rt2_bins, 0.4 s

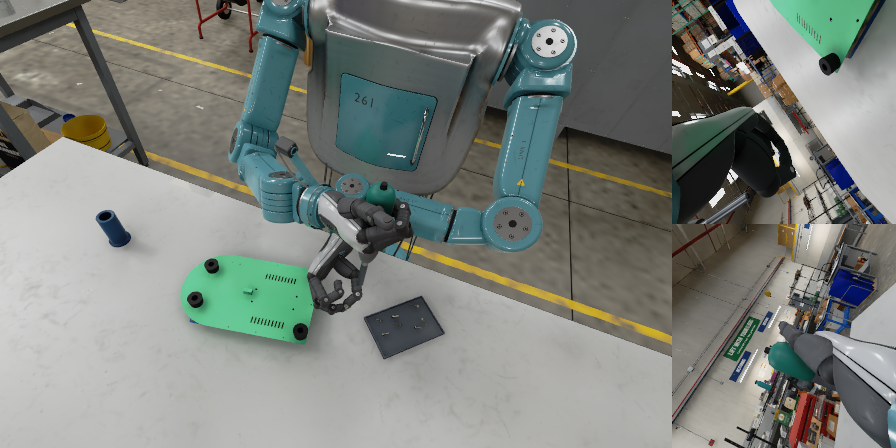R 470 134 1182, -41 80 44, 88 47 -4, 0, tips 64 96 78, 21 41 87, 5 35 72. L 518 79 932, 65 73 -22, -75 66 1, 0, tips 17 -39 106, 19 -52 108, 6 -44 70. Base. Camera 790 129 1490, -61 -19 -77, -38 92 7

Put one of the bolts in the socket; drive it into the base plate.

0 129 121 119 128 128 146 255 128 128 128 128 128 128 128 128 128 128 128 128 120 127 128 255 128 128 128 128 128 128 128 128 128 128 128 128
